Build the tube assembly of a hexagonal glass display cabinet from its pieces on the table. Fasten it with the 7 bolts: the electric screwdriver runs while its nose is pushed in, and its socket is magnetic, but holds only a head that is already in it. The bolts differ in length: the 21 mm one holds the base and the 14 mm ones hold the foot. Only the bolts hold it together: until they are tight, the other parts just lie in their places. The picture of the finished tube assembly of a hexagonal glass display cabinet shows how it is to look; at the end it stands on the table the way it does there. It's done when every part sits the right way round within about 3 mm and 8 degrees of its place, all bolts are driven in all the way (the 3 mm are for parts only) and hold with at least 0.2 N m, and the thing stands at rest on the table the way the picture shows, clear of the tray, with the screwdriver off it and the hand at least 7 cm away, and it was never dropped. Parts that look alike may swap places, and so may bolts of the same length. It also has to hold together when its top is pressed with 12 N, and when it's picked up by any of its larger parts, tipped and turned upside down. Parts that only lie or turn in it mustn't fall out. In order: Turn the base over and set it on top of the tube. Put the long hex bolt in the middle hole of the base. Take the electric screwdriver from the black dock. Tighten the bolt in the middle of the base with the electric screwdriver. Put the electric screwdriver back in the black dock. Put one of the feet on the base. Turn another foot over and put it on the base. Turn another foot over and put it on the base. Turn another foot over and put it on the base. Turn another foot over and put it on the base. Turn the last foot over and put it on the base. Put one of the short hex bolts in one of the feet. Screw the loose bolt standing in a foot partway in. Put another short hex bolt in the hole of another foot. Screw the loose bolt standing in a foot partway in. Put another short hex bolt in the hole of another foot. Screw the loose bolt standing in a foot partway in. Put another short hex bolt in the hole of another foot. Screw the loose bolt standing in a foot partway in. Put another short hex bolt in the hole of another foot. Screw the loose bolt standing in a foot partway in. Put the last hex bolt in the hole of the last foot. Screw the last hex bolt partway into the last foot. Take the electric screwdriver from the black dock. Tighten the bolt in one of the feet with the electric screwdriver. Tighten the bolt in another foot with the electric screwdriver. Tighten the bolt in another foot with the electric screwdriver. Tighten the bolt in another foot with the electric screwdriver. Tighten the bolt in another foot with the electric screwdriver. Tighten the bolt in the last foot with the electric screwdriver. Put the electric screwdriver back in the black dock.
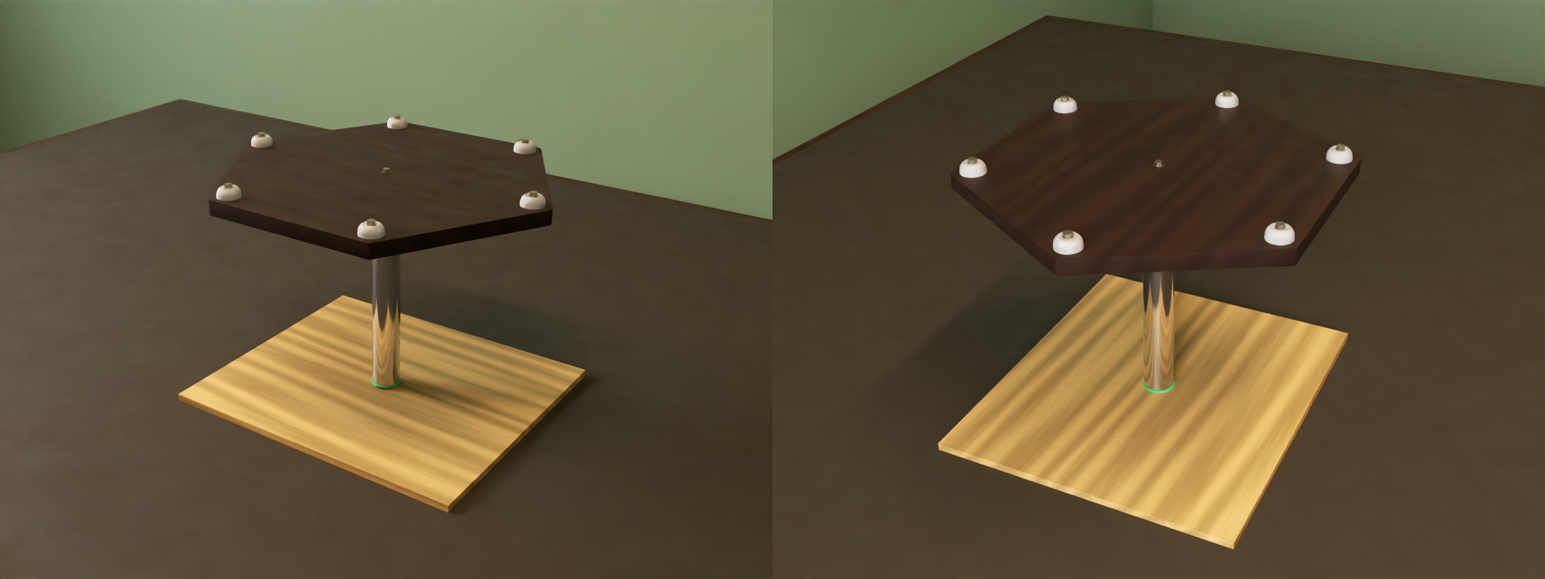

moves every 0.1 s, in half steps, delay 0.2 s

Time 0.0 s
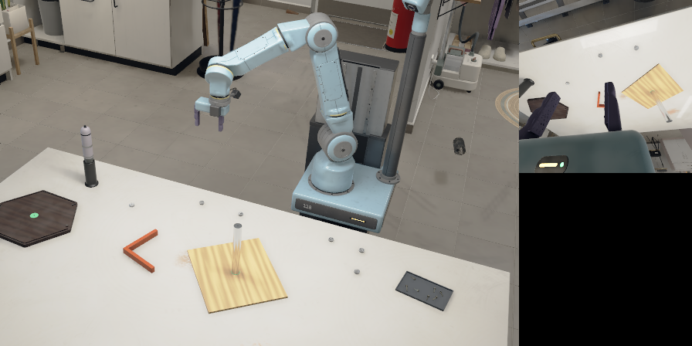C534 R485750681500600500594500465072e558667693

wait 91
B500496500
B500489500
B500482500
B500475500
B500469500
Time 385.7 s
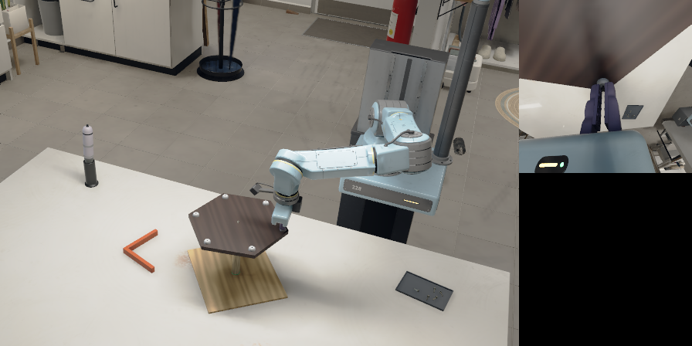C534 R536767581501600506523494597006e616706587

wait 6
R499502497
R499498497
R500496500e501508498
R500494500
hold
R500496500
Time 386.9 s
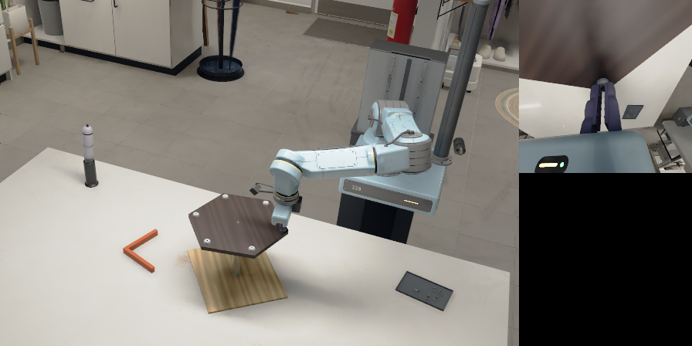C534 R536767581501600505523494597006e616706587

hold
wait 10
R501500498
R501502498500500500514
R500502500500500500512
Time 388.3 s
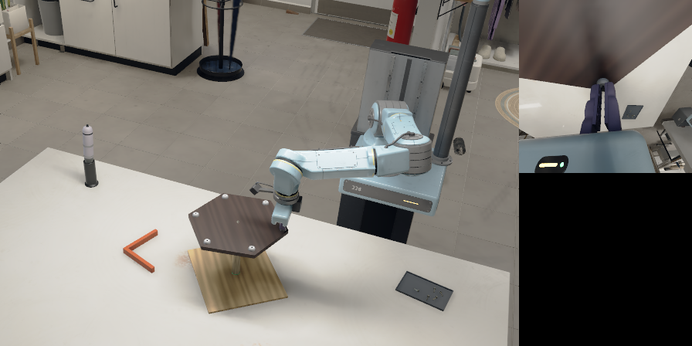C534 R536766581501600505523494597006e616707587

hold
hold
R499500502
R502498505
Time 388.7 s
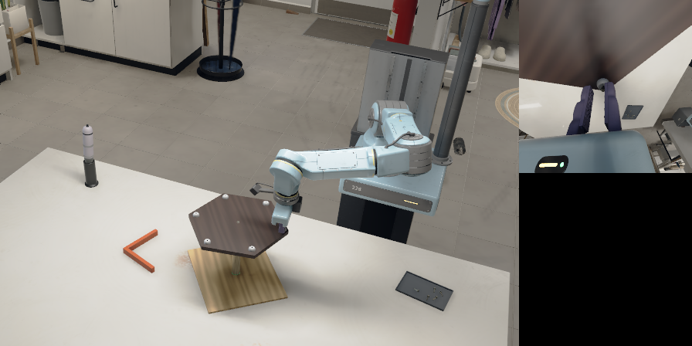C534 R536767581501600506523494597018e616707587

R502498505
R501498503
hold
hold
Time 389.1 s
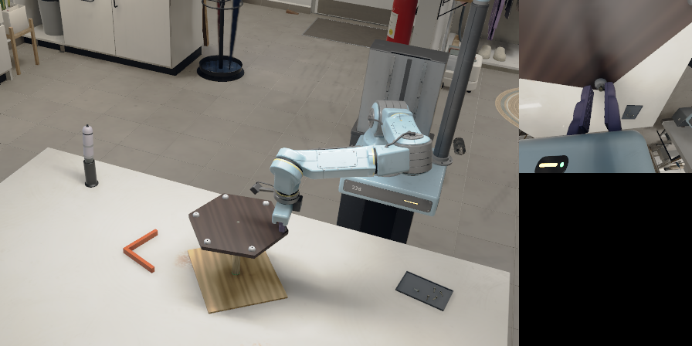C534 R536766581501600505523494597018e616707587

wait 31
R500498500
R500492500
R502484501501498498494
R507480499501492498500
R514482499502482496500
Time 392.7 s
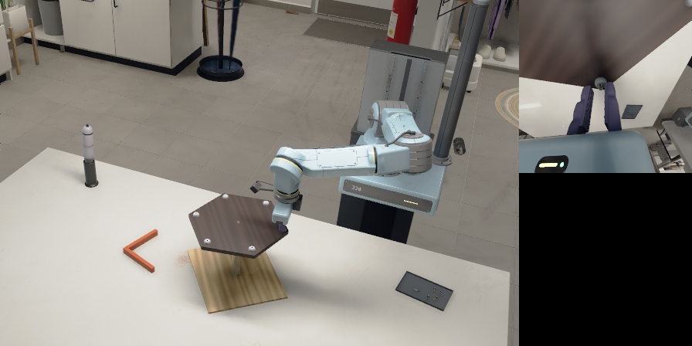C534 R536765581501600506523494597018e616706587

R526492498504468493500
R535502498506458489500
R544512499508450486500
R547518498508444486500
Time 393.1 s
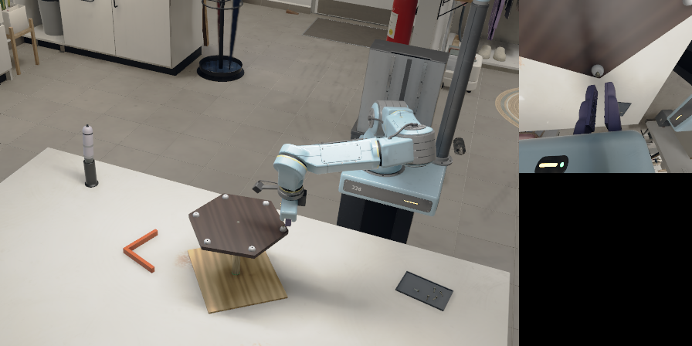C534 R540762581504600508505492600012e618701589

R545520497508442486500
R547520498509442484500
R545520497507444483500
R544518499507444483500
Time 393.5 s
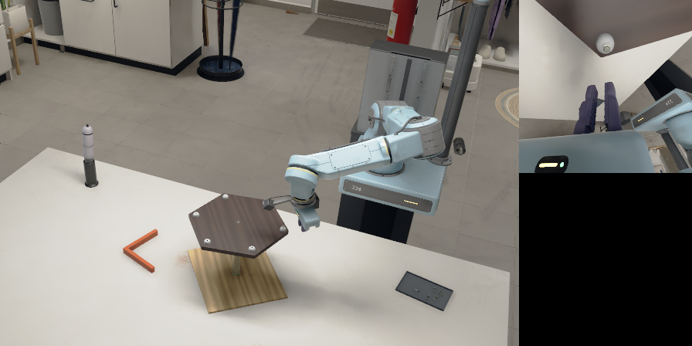C534 R550766581509598517462488592012e622696590

R544518499507444483500
R544520499506444481500
R541520500506446481500
R541518500506444481500
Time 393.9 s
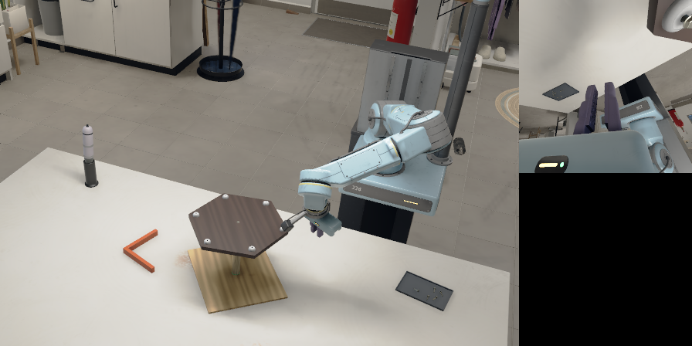C534 R560770580512596526426491567012e625692592

R544518499506444481500
R544518499507444479500
R542518498507444479500
R540516497507446479500
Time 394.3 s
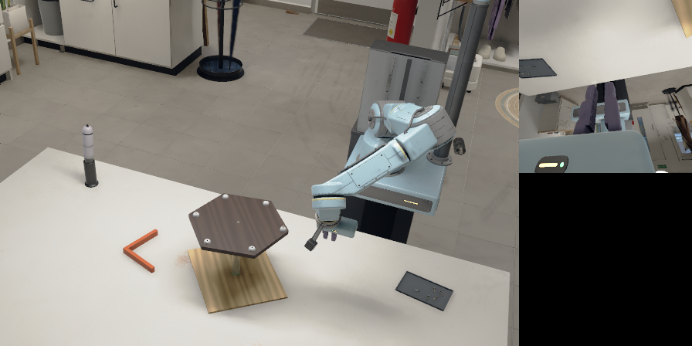C534 R569775580513592536405502530012e627690593

R539516499508446477500
R537518499508446477500
R538518500508446477500
R541518500508448477500
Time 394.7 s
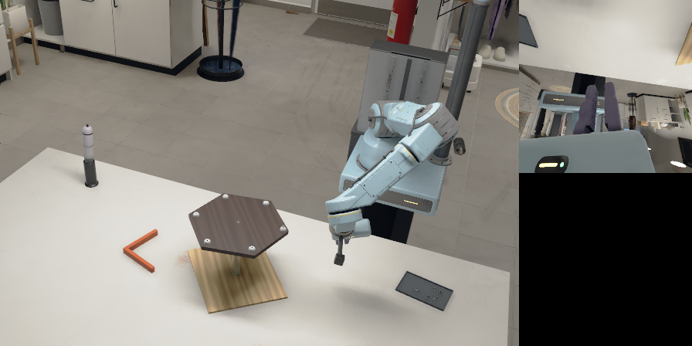C534 R578778580511588546402518490012e629688594

R540518497509448475500
R538518498510448473500
R538518498510448473500
R539518499510448473500
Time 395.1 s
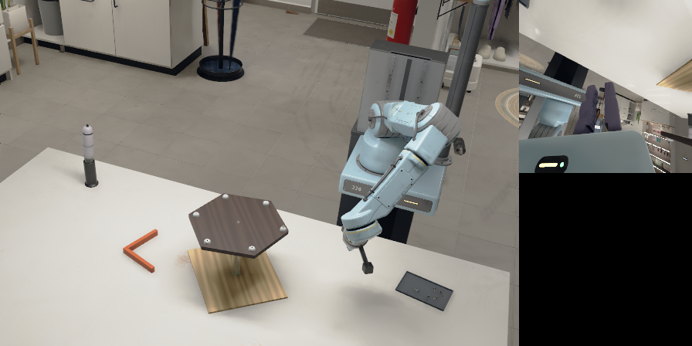C534 R587782579507584554419536454012e630688594

R539518499510448473500
R539516499510448473500
R538516498513448473500
R538518498513448473500
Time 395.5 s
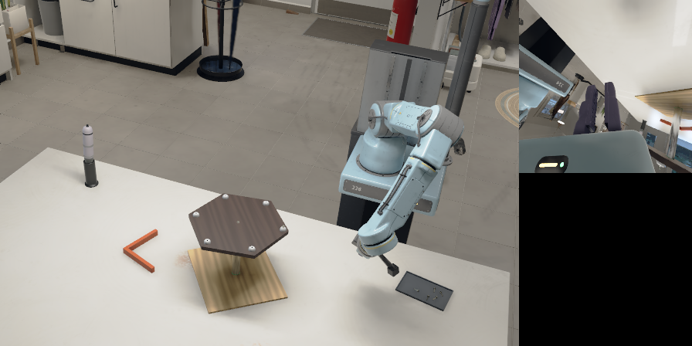C534 R595786579500579561451554431012e632690594

R538518498513450473500
R539518496513450471500
R539518496516450470500
R536516497515452472500
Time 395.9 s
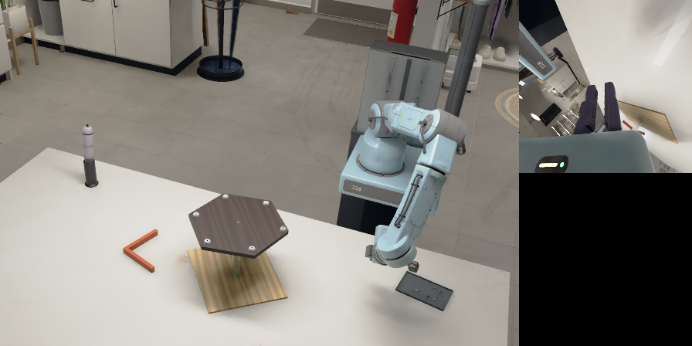C534 R603790578491574567493566426012e634692593

R538516498515452472500
R538516498515452472500
R539516496518452471500
R538516498519452469500
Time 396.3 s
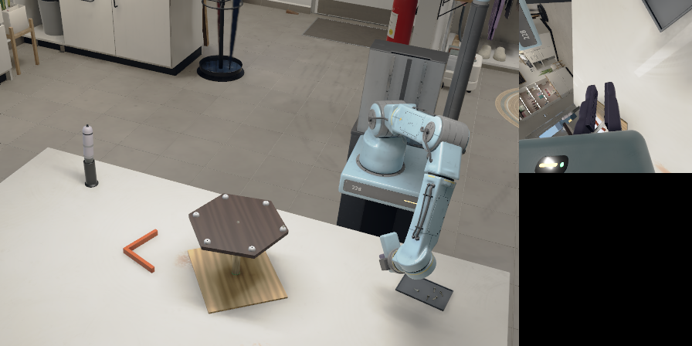C534 R611794578481569570534571439012e637695592

R535518498519452469500
R536518497521452470500
R537518495520454472500
R539520496521454470500
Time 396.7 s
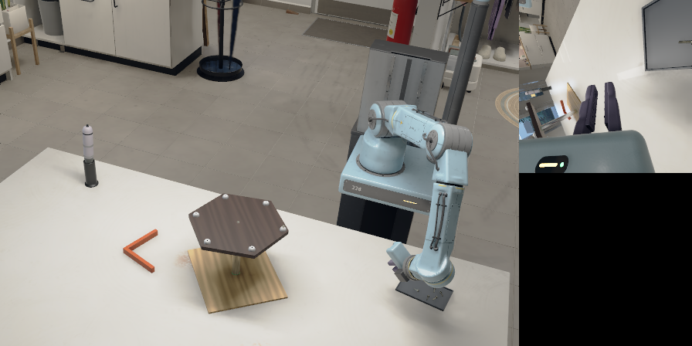C534 R619797577471565570568566468012e640699591

R536518497522454471500
R536518497524454472500
R539518496524454472500
R539518496524454472500
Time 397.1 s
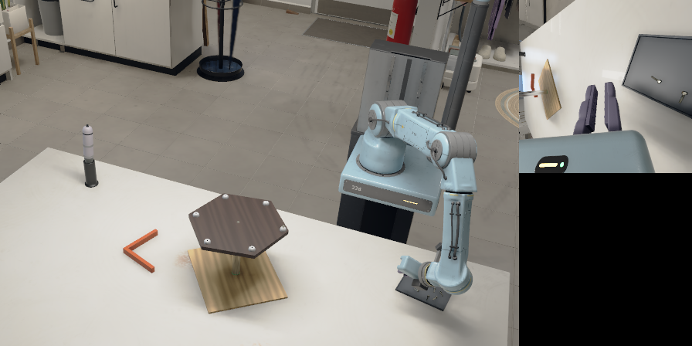C534 R627801576460561568586551505012e643704590

R537518495525456470500
R538520493527456471500
R537520495526456473500
R536522497524458477500
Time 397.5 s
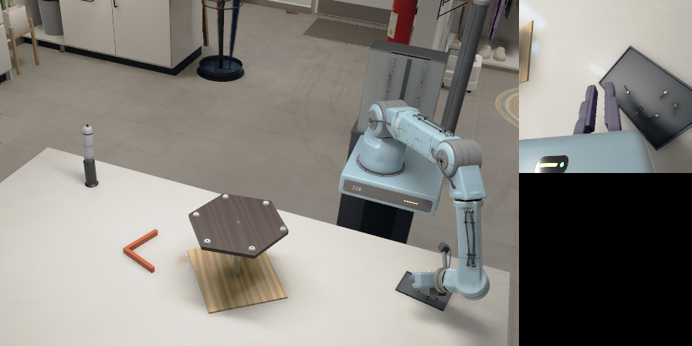C534 R635805574451559564587526543012e648709589

R527522496519468481500
R520522497515478485500
R511518497507488490500
R504512500502494496500
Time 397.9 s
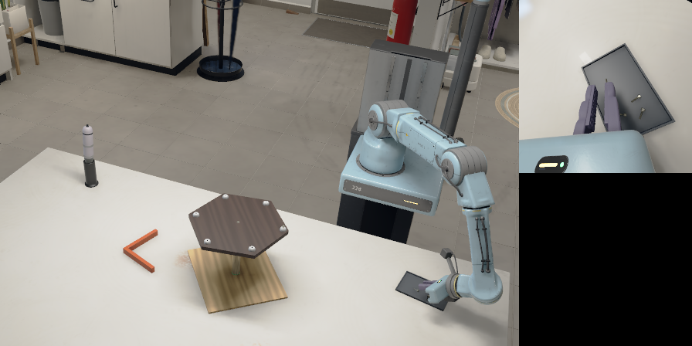C534 R642810573443557559574503568012e653715590

hold
hold
R498500499
hold
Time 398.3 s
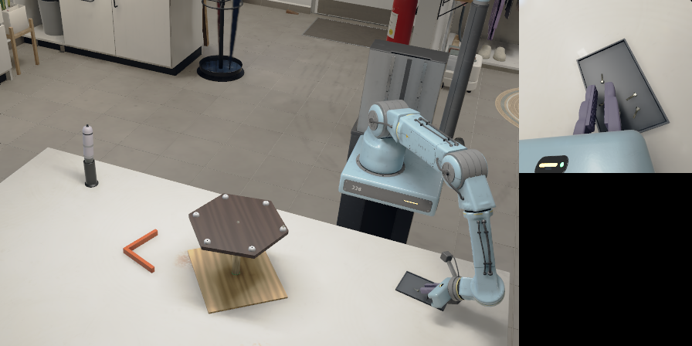C534 R643812573442558558571500571012e654718589

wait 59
R498502504
R493504508
R487506511502502501500
R483510514
R484512512500502500500
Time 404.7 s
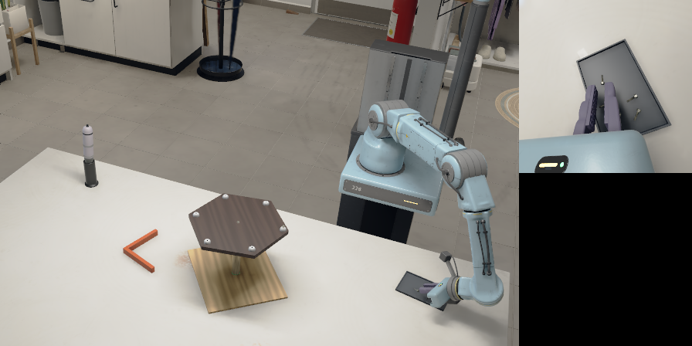C534 R643812574442558558571500571012e653717589

R491510509
R496506503
R500504500
hold
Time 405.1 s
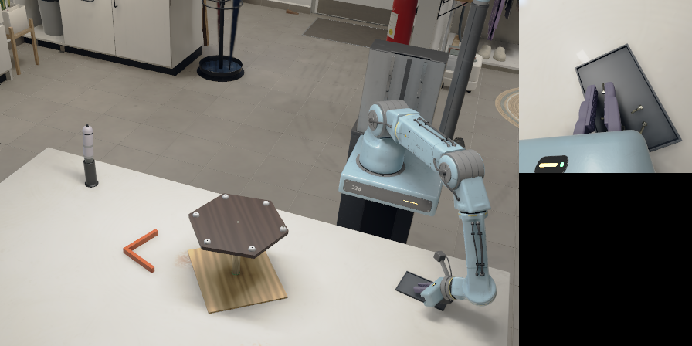C534 R640814577443557559572500570012e652718589

R500500500
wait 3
R500502500
R500504500
R500506500
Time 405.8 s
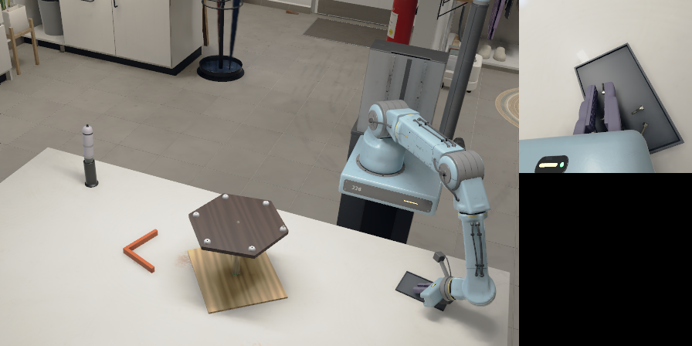C534 R640815577443557559572500570012e652718589

R500506500
R500506500
R500504500
R500500500
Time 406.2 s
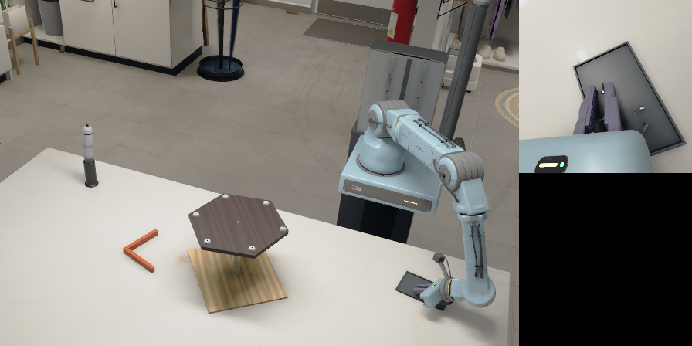C534 R640816577443557559572500570012e652719589

hold
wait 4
R500500500500502500488
hold
R498500499500500500500
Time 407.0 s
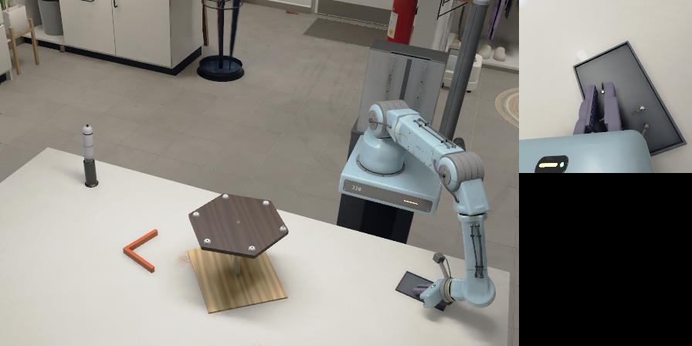C534 R640816577443557559572500570012e652719589

hold
hold
hold
hold
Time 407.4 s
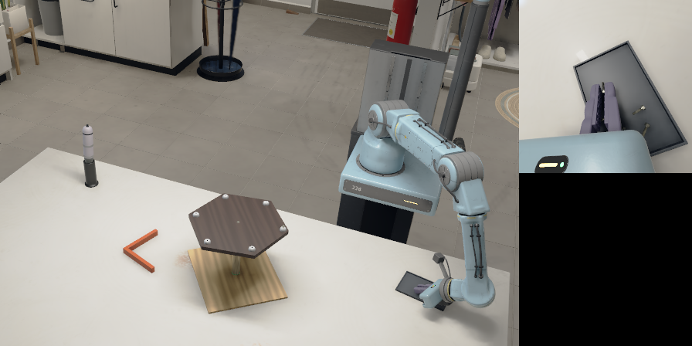C534 R639816576443557559572500569006e651719588

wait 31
R500498500
R500492500
R497484501
R487476502497498496500
R472468505497494494500
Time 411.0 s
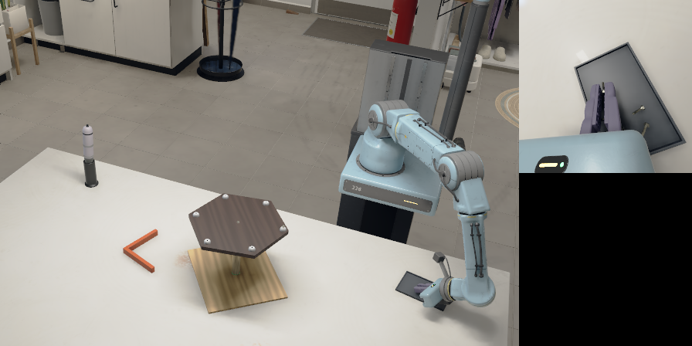C534 R639815577443557559572500569006e651718589

R452462513493490492500
R439462517491486488500
R424462518488484484500
R418462521489482483500
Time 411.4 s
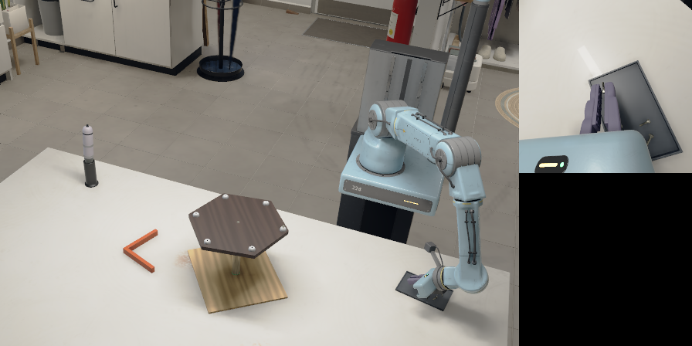C534 R632808579443562554568499573006e647708590

R415462522487480482500
R415462522488482480500
R413460521490482481500
R413460521492482482500
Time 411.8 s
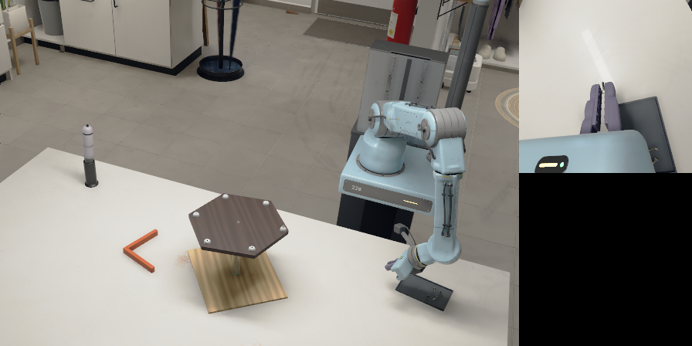C534 R614800583446574540557498582006e635689594

R413460521492480482500
R415460522493482480500
R414460524493482480500
R417462523493482480500
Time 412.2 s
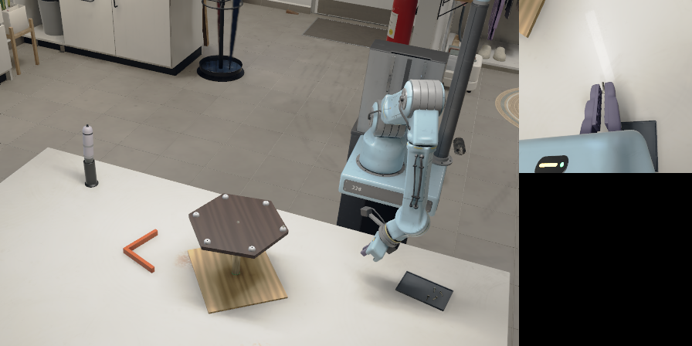C534 R595791588452584527544496590006e620674602

R415462522494482478500
R415462522495482479500
R417460523495482479500
R419462524496482478500
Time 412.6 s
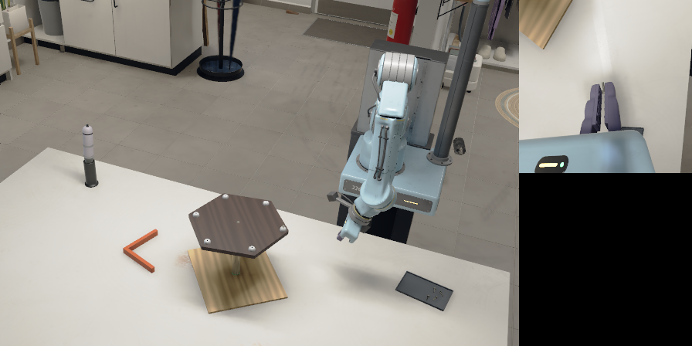C534 R577783594463592517531495595006e603662615

R416462525498482478500
R417462523498482478500
R420462522498482478500
R420464522500482479500
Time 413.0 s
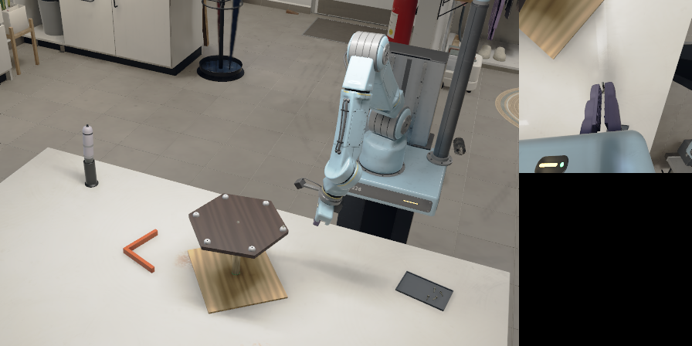C534 R559774599477597510517494598006e585655631

R420464522501482478500
R416462525501480478500
R419464524502480479500
R426470524503482481500
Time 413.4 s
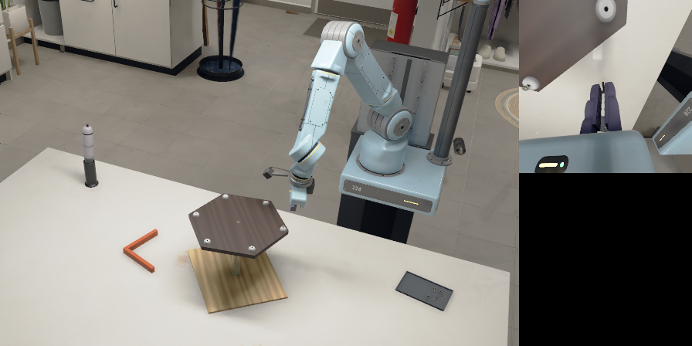C534 R541766604492599507502493600006e570654648

R439480520502486483500
R456490515502490488500
R474500506
R489506503501498498500
